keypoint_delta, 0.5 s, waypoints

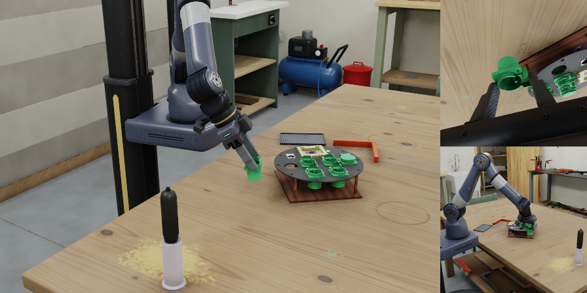R 72 530 1214, 52 85 -4, 16 -5 99, 48. Base. Camera 652, -1 38 93, 100 2 0

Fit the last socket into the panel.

R584499572536484534503489517 B500500500
